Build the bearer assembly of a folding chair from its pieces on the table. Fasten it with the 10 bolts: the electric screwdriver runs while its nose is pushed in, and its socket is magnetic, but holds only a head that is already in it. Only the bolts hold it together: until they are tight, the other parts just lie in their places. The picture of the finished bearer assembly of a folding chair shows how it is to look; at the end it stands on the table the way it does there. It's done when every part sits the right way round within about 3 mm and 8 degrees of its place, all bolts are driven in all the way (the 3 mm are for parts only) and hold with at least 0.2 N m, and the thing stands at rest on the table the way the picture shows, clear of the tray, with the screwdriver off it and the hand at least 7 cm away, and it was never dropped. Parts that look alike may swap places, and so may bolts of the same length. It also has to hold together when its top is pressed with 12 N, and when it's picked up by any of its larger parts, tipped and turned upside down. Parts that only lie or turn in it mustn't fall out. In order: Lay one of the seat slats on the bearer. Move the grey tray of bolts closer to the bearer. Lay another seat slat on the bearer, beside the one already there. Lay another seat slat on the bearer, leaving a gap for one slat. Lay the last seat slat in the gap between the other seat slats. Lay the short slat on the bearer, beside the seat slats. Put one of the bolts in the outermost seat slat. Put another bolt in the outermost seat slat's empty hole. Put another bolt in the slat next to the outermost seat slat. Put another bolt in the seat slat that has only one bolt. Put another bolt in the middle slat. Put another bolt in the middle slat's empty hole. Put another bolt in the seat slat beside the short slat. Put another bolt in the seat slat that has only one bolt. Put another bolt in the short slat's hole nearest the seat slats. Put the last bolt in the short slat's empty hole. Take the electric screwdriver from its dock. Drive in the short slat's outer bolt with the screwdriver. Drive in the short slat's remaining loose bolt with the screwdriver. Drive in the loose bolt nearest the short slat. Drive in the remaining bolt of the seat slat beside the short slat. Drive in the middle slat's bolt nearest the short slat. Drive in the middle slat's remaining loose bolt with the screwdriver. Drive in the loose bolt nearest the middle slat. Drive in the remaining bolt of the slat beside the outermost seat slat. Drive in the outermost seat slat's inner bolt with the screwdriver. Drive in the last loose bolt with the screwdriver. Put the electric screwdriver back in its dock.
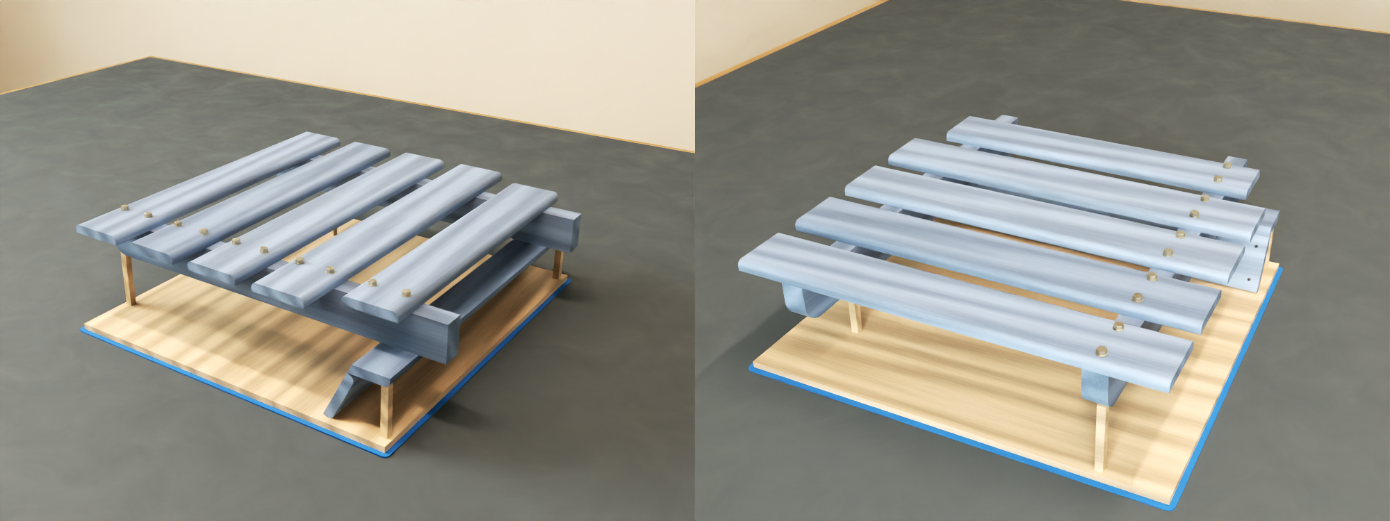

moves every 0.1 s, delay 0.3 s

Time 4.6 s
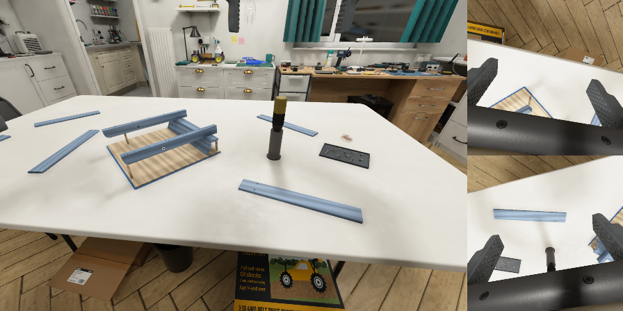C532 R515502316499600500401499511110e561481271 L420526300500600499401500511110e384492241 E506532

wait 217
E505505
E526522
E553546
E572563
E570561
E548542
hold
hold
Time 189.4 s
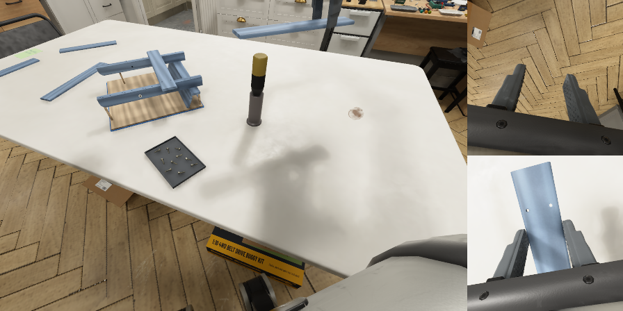C549 R550539384524597510538500407043e568502316 L394560276475597503485500401047e373515211 E480549

R477499505500496500500 L493500485500496500500 B500500570
R480499504501496500500 L494500488500497500500 B500500575
R484500503501497500500 L496500489500497500500 B500500579
R488500503500498500500 L497500491 B500500581
R491500502 L498500494500498500500 B500500581
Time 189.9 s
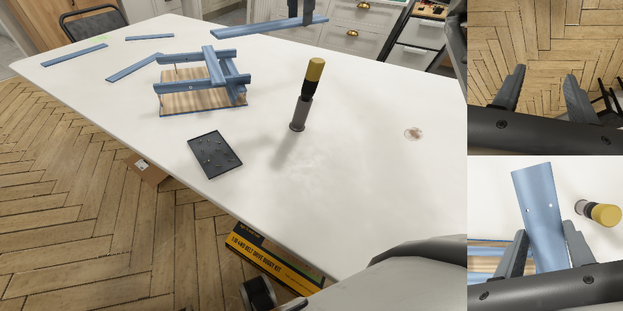C549 R539538387523597512544501410043e562503317 L390560268475597502493500400047e372519208 E480549

B500500580
R500499500 B500500578
R504499499 L501500502499501500500 B500500573
R508500498500501500500 L502500505499502500500 B500500568
R513500498500502500500 L504500509500502500500 B500500561
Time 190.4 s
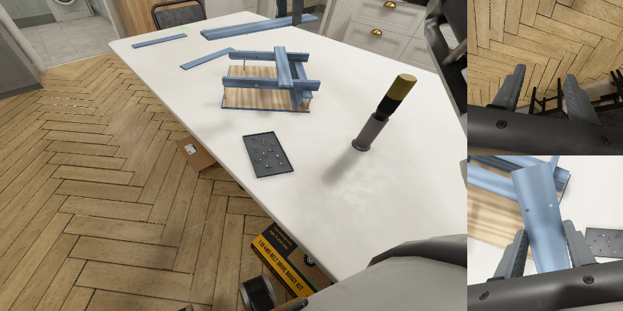C549 R534539388523597513547500412043e556503317 L389560265475597501496500400047e372522204 E480549

R517500497500503500500 L505499511500503500500 B500500553
R520499496500503501500e520495496 L505499513500503500500 B500500544
R523500495500504501500 L507500515500504501500 B500500534
R525500494500505500500 L508500516500504501500 B500500523
R527501493500505500500 L509500518500505500500 B500500512
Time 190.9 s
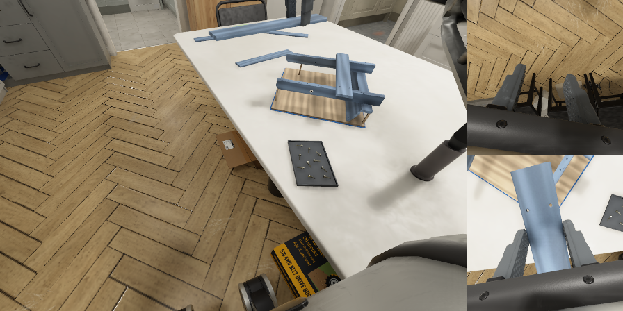C549 R540539387524596512544500410043e559503317 L391560269475597502492500400047e372520206 E480549

R528500492500504500500 L509500519500505500500 B501500504
R525499492500504501500 L509500516500504500500 B504500500
R517500495499503500500 L506500511500503500500 B510500499
R509500498499502500500 L503500506 B515500500
R503500499 L501501504 B520500500
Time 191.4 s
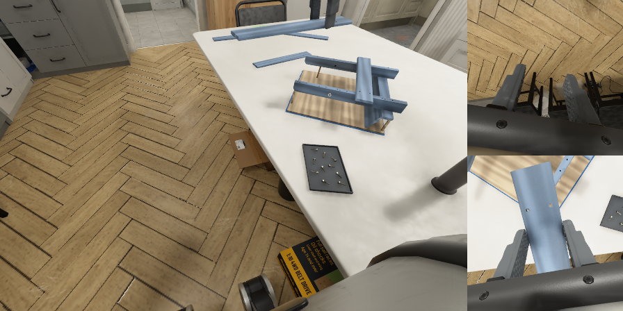C549 R553539383524596511537501407043e571501315 L395560278475597503484499401047e373515213 E480549

R501500499 B525500500
B530500500
B535500500
B539500500
B544500500
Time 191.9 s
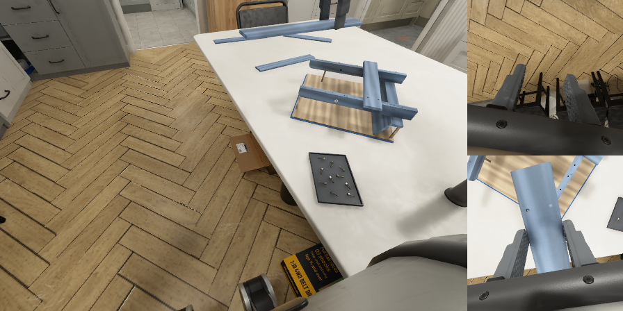C549 R557539382524597509534501406043e575502313 L396560280475597504482499402047e373514215 E480549

B548500500
B552500499
B555500499
B558500500
B562500500
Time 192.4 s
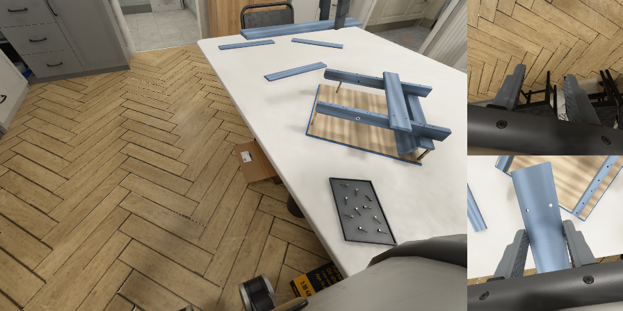C549 R557539382524597509534501406043e576502311 L396560280475597504482499402047e374514214 E480549

B565500500
B568500499
R501500500 B570500499
B571500499
R500500501 B573500500
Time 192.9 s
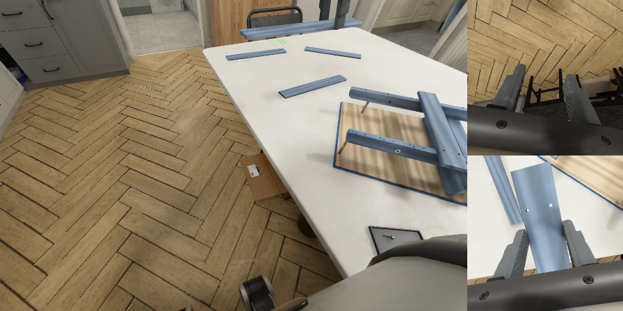C549 R557539382524597509534501406043e576502311 L396560280475597504482499402047e374514213 E480549

B575500500
R499500500 B576500499
B576500499
R501500499 B576500500
R500500500 B576500500
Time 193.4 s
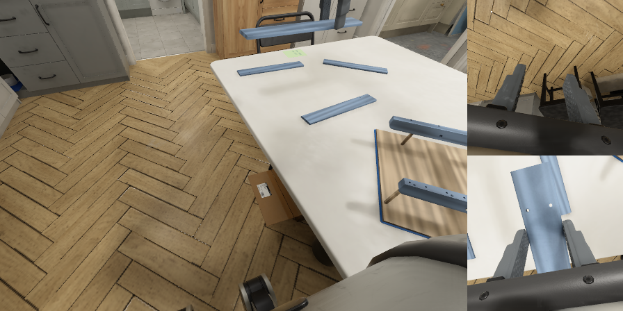C549 R557539382524597509534501406043e576502310 L396560280475597504482499402047e374514212 E480549

B576500499
R501500500 B576500499
B574500499
R499500500 B572500500
B571500500
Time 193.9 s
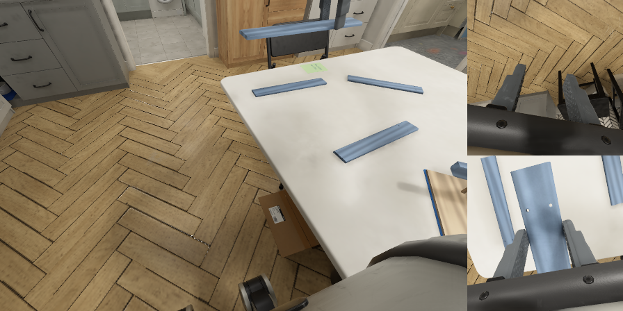C549 R557539382524597509534501406043e576502310 L396560280475597504482499402047e374514212 E480549

R499499500 B569500500
R501500500 B566500499
L501499500 B563500499
R501499499 B560500499
R499499500 L499500500 B557500500
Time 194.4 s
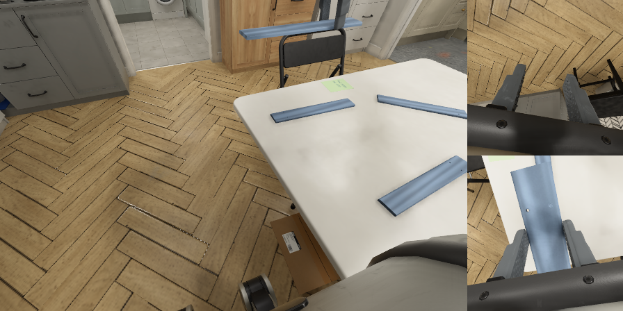C549 R557539382524597509534500406043e576502310 L396560280475597504482499402047e374514213 E480549

L499500499 B553500500
B549500500
B545500499
B541500499
R500500500 B537500500
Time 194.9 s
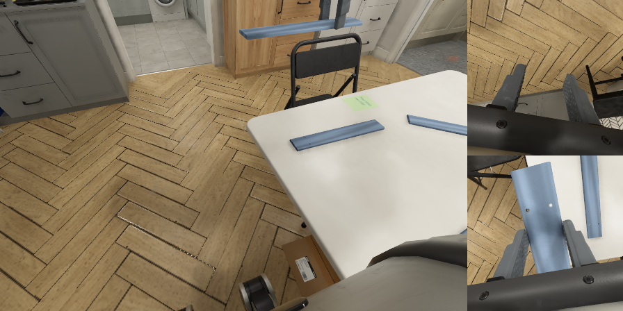C549 R557539382524597509534500406043e576502311 L396560280475597504482499402047e374514214 E480549

B532500500
B527500500
B522500500
B518500500
B512500500
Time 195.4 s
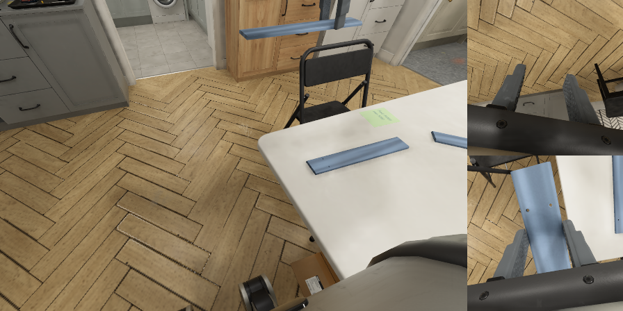C549 R557539382524597509534500406043e575502313 L396560280475597504482499402047e374514215 E480549

B507500500
B502500499
R503499499 L502500501 B500500495
R507500498500501500500 L503500505500501500500e502495503 B500500489
R513500496500503500500 L505500508500503500500 B500500481
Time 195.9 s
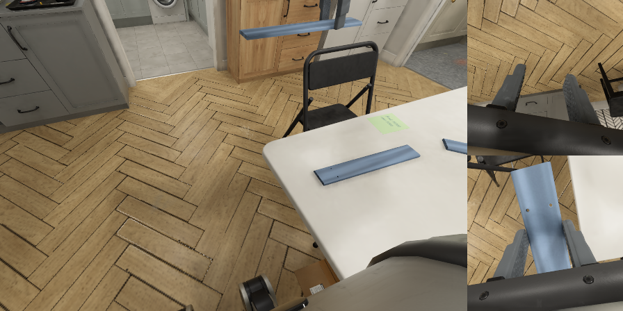C549 R557539382524597509534500406043e575502314 L396560280475597504482499402047e373514216 E480549

R516501494500503500500 L506499510500503500500 B500500474
R518499493500503500500e517497493 L507499511500503500500 B500500467
R518500493500503500500 L507500512500503500500 B501500461
R517500494500503500500 L507501511500503500500 B501500455
R516501493500503500500 L507501510501503500500 B500500449
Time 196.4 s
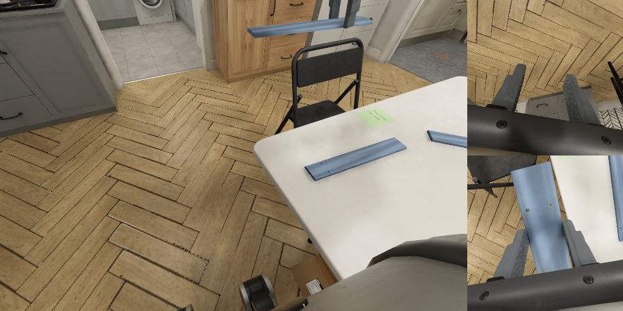C549 R563538380525597509531501405043e577502313 L398559284475597505479499402047e374511217 E480549

R515499493500503500500 L507499510501503500500 B500500444
R515499493500503500500 L507499509500503500500 B500500439
R514500495499503500500 L506500509500503500500 B500500434
R513500494 L506500508500503500500 B500500429
R513499494500502501500 L506500508 B500500425
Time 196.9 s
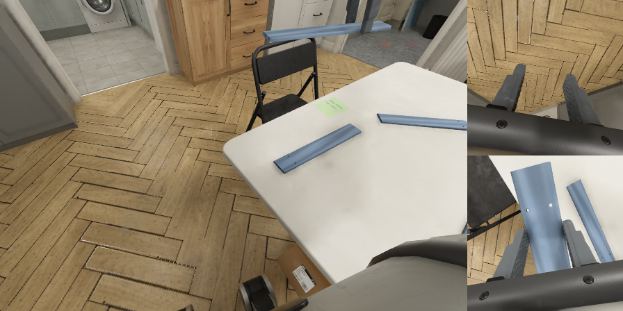C549 R571539377525596508526501403043e584503311 L402560289475597507473500404047e375509222 E480549

R511500494500502500500 L506500507500502500500 B500500422
R509500495500502500500 L505500506 B500500419
R508500496 L504500505500502500500 B500500417
R507500497500501500500 L503500504 B500500416
R505500497500501500500 L502500503 B500500415
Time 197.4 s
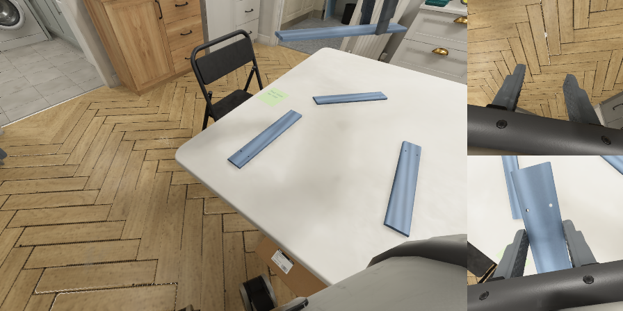C549 R578539374525597506522500402043e588504309 L405560293476597507469499405047e377507226 E480549

R503499498500501500500 L501500502501501500500 B500500414
R503499499500501500500 L501500501 B500500413
L501500501 B500500414
B500500415
R498500500 L499500499 B500500417
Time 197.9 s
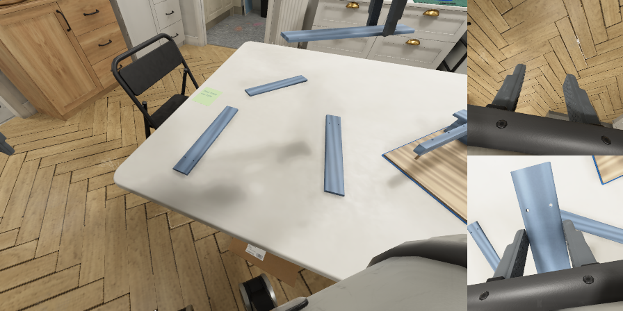C549 R581539372525597506520501402043e593504305 L406560295476597508467500406047e378507232 E480549

R496500501500499500500 L498500497500499500500 B500500419
R494500502 L497500496 B500500422
R493499503500499500500 L497500496500499500500 B500500426
R492499504500499500500 L496500495500498500500 B500500430
R491500505500498500500 L495500494 B500500434
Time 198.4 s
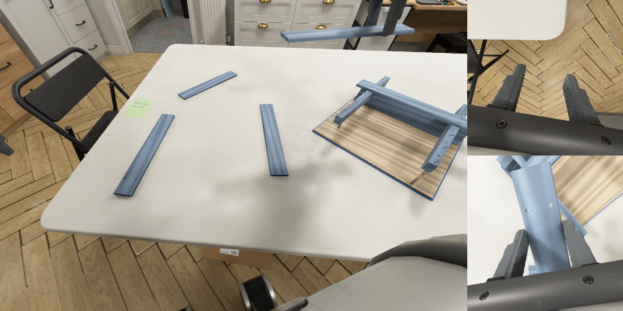C549 R580539373525597506520501402043e593504305 L406560295476597508468500405047e377507231 E480549

R490500505500498500500 L495500493500498500500 B500500438
R489500505500498500500 L495500493500498500500 B500500444
R487499505500498500500 L494500492500498500500 B500500450
R486499506500497500500 L494500491500498500500 B500500455
R485500506500497500500 L494500491500497500500 B500500461
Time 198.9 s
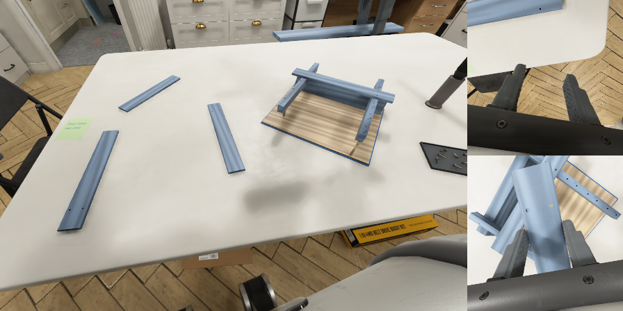C549 R575539375525597507523501403043e588504309 L404560292476597507471500404047e376508226 E480549

R485501506500497500500 L493500491500497500500 B500500468
R484500507500497500500 L492500490500497500500 B500500475
R482499507500497500500 L492500489500497500500 B500500482
R482499507500497500500 L493500488500497500500 B500500488
R482500506500497500500 L493500488500497500500
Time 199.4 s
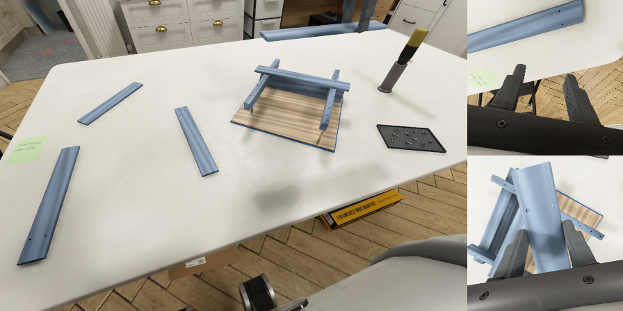C549 R567539379525597508529501404043e583503311 L400560287475597506476500403047e374510223 E480549

R483500506500497500500 L494500489500497500500
R486500505500497500500 L495500491500497500500
R491500503 L497500495
R495500501 L498500497
hold
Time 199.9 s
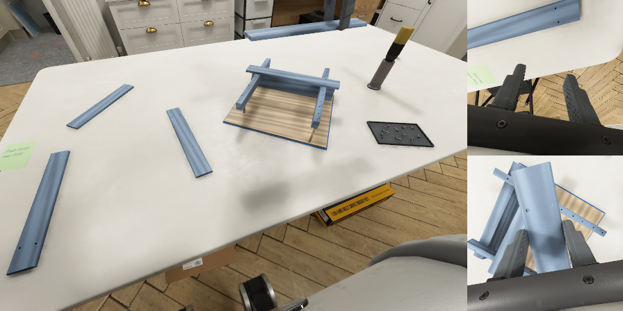C549 R558539382525596509534500406043e576502314 L397560281475597505481500402047e373513217 E480549

hold
hold
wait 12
R500503500500502500500
R500508500500505500500
R501516499500510500500
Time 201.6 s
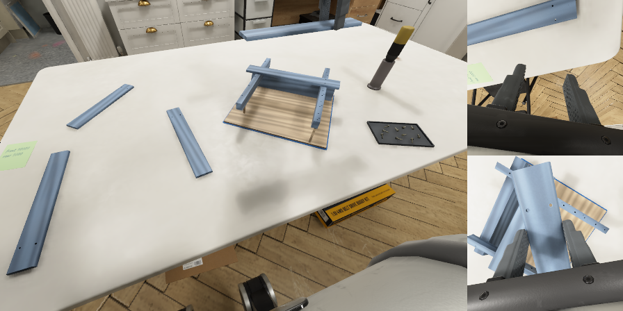C549 R557539382525596509534501406043e575502314 L396560280475597504482500402047e373513216 E480549

R501523498500515500500
R501528498500517500500
R500529498500517500500
R500529498500518501500
R500529499500518501500
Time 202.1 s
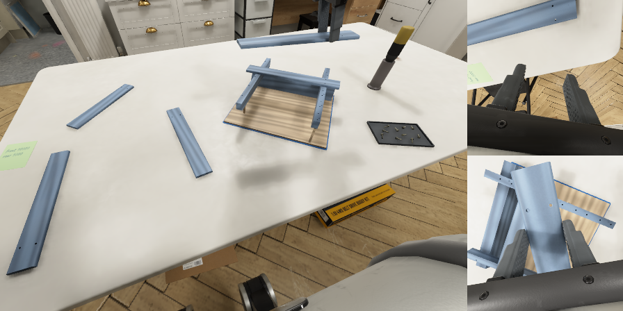C549 R557548382526596504514501401043e575506316 L396560280475597504482500402047e373513216 E480549

R501529499500518500500
R500528499500518500500
R500529499500517500500
R501530498500516500500
R502529498500513500500
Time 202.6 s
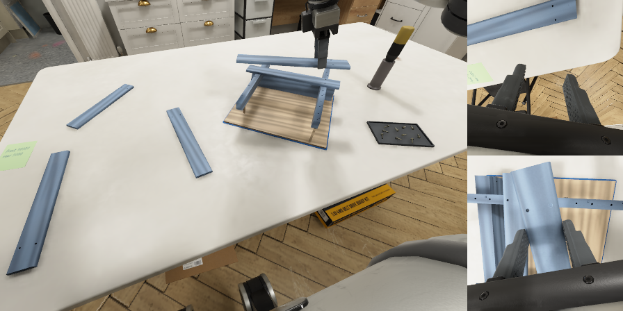C549 R558562381526596496484500401043e574511318 L396560280475597504482500402047e373513216 E480549

R502525499500508501500
R500517501
R499507501500501500500
R499501500
hold
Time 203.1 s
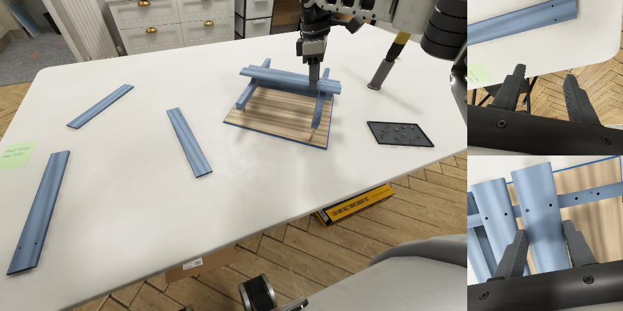C549 R558577380524597490462500407043e573519319 L396560280475597504482500402047e373513216 E480549

hold
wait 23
R500501500
R501505499
R501508499
R501507499
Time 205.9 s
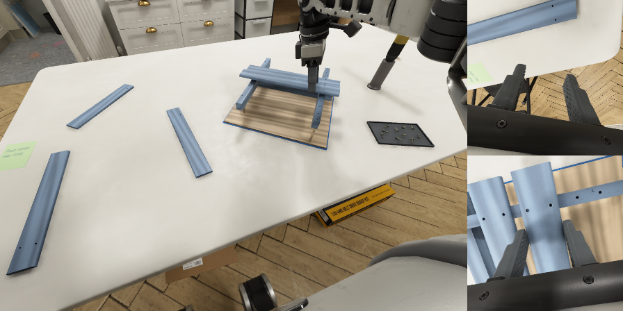C549 R558578380524597490462500408043e573519320 L396560280475597504482500402047e373513216 E480549

R500503500
R500501500500499500500
hold
R499501500500501500500
hold
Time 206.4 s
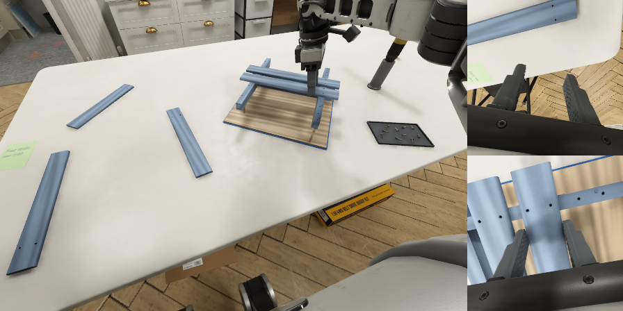C549 R558580380524597490462500408043e573520320 L396560280475597504482500402047e373513216 E480549

hold
R500501500500500501500
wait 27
R499501500500500500514
R499501500500500500504
R499499500
R500492500
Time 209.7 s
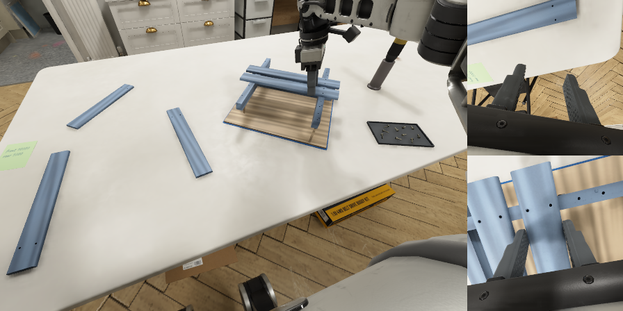C549 R558580380524597490461500408043e574520320 L396560280475597504482500402047e373513216 E480549

R500485500
R500479500
R500477500
R500481500
R500488500
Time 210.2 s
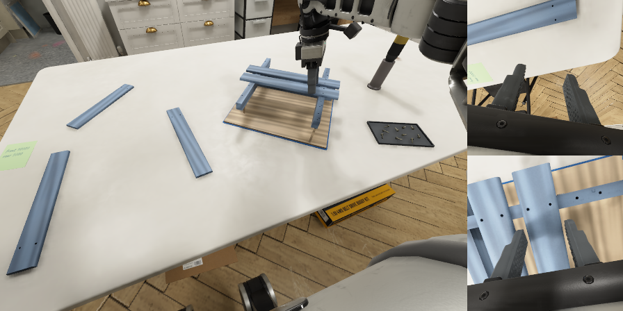C549 R558576380524597490462500408047e573518319 L396560280475597504482500402047e373513216 E480549

R500495500
hold
hold
hold
hold
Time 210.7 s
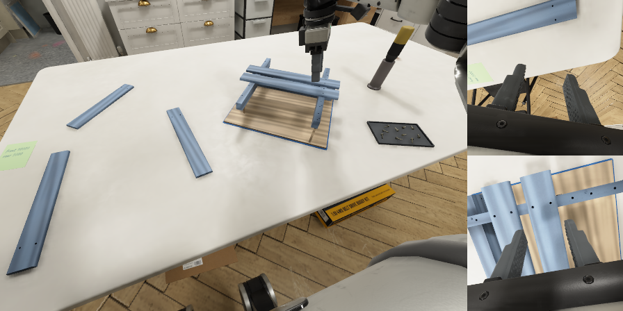C549 R558569380524597490461500408047e573516319 L396560280475597504482500402047e373513216 E480549

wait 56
E503500
E521500
E551500
E581500
E595500
E585500
E557500
hold
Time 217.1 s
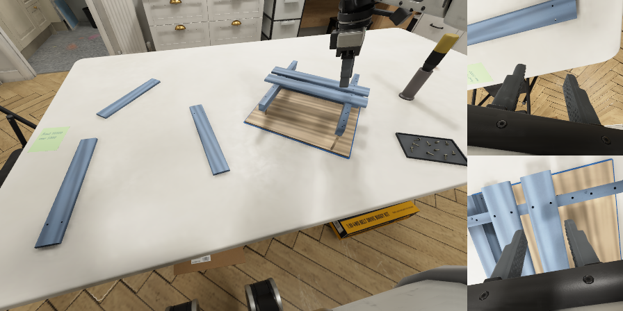C549 R589570364521597485442500418047e591516301 L410560301476597510461500408047e373513244 E493549

hold
hold
hold
hold
hold
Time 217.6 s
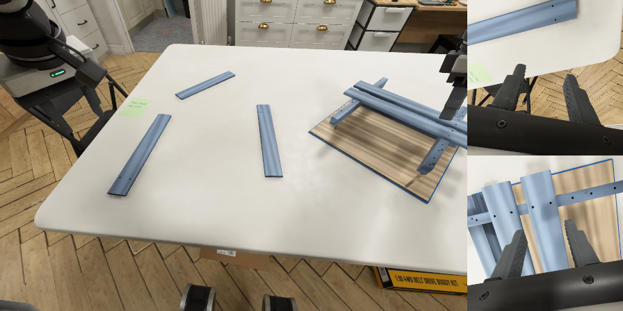C549 R620569337517597481424500435047e606516276 L431560321480597515439500421047e381513274 E507549

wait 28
R498496498 L500501500500502500504
R495487495502499502500 L501504500499506499500
R489483490505498505500 L501508500498510498500
R480488481509496509500e527492464 L502511500498514497500
R473494474512495512500 L503512500497517497500
R469496471514495513500 L503512499497519497500
R468495472514495514500 L504512500497519497504
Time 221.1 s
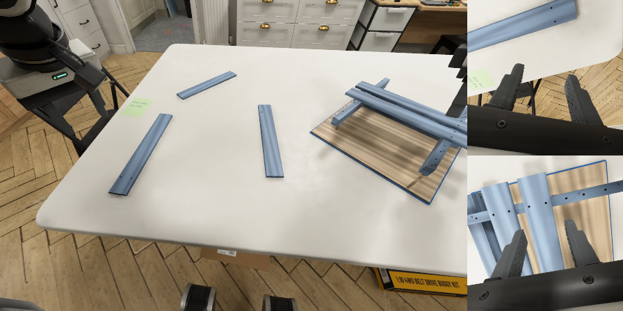C549 R617565334513598486425500434047e613513267 L431563321483597515431500428051e380515273 E507549

R469495472513495514500 L503513500496519498500
R470495472512495515500 L503513500496519498503
R470495472512495515500 L503512500496518498500
R469494472512495515500 L503512500496518498500
R469494472511495515500 L503513499495519499500
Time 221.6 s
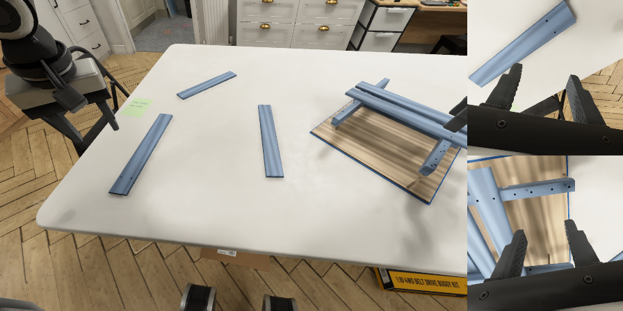C549 R603562320492599509431501428047e624517246 L433569321492599514412500452055e378519272 E507549

R473495474510496513500 L502513499495519499505
R479497481508497510500 L502512499496518499500
R487498488504497507500 L502513500496518499500e502499504
R494499495501498504500 L502514500496518500500
L502516500496516500503
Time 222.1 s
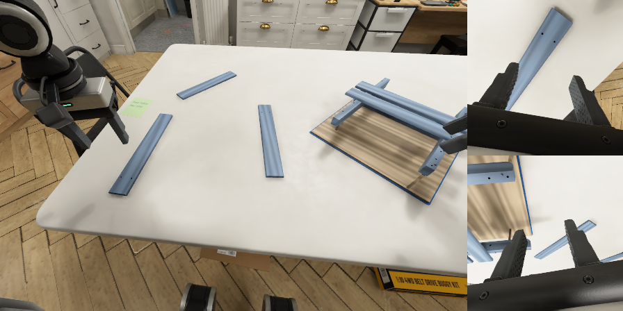C549 R586559305465589529437501422047e629527222 L435576321500600506401500488063e378521272 E507549

L501517499497511501500
L501514500499506500500
L500507500
L500502500500501500500
hold
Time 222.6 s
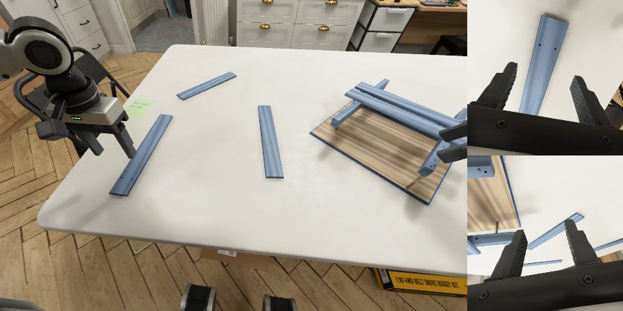C549 R583559303460587530439500421047e629528220 L435585320500600500401500515066e380522275 E507549

hold
hold
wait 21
L500500500500500500496
L500508502
L501519505500500500494
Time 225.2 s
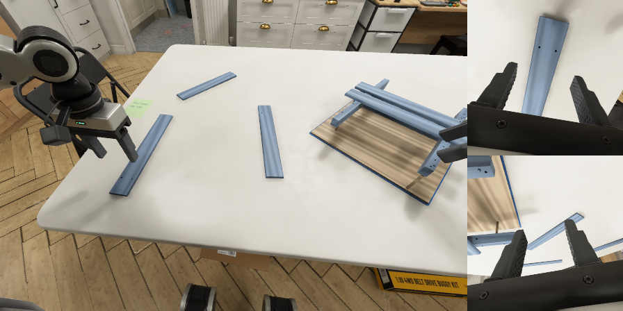C549 R583559303460587530439500421047e629528220 L436586321501600500401501517066e380523275 E507549

L501530507
L501536508
L500531506
L500521503e504502505
Re500502500 L500510500
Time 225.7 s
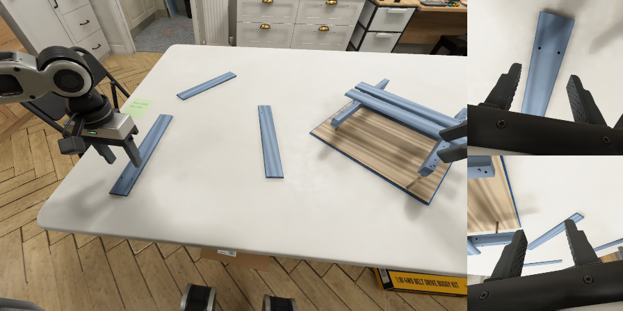C549 R583559303460587530439500421047e629528220 L436597323500600499401501517057e381525278 E507549

L500502500e500500500
hold
hold
hold
L500500500500500500473
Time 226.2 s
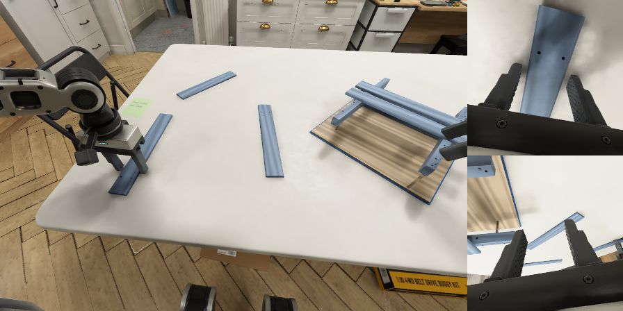C549 R583558303460587530439500421047e629528220 L436602324500600500401500517057e383524280 E507549

hold
hold
hold
hold
hold
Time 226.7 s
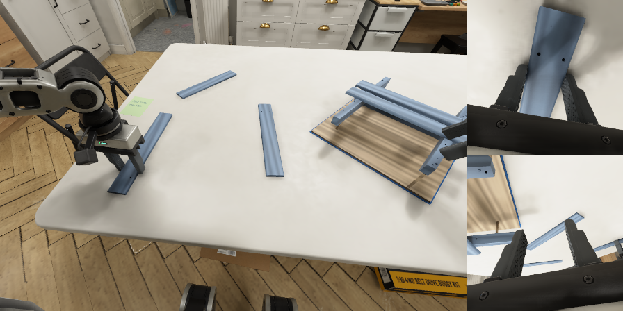C549 R583558303460587530439500421047e629528220 L436601324500600500401500517043e382525280 E507549

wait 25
L500494500500498500500
L500486501500494500500
L501478501500489500500
L501475501500485500500
L501475500500483500500
L500477500500482500500
L500480500500482500500
L500482500500482500500
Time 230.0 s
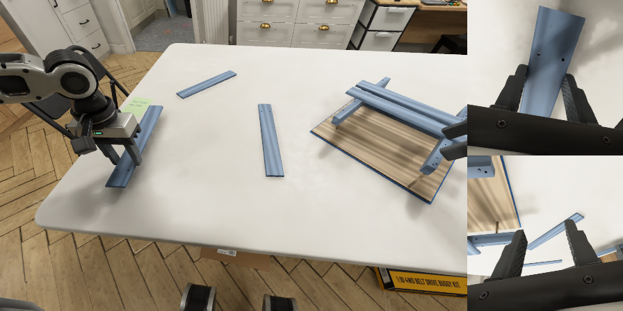C549 R583558303460587530439500421047e629528220 L436593324500600500400500502043e382523279 E507549

L500483500500482500500
L499485499500482500500
L499486500500482500500e500493498
L500486500500483500500
L500486500500483500500
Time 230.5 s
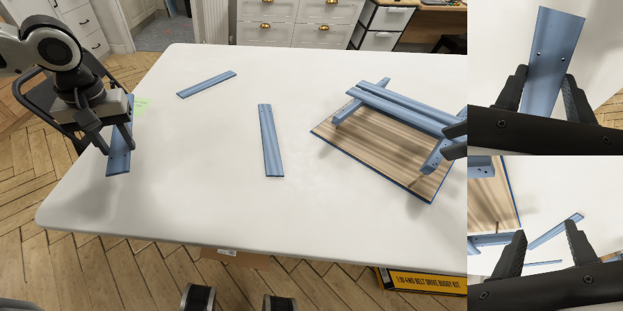C549 R583558303460587530439500421047e629528220 L436583324500600500405500469043e381520277 E507549

L500486500500482500500
L500486501500482500500
L500487500500483500500
L500489500500486500500
L500491500500490500500
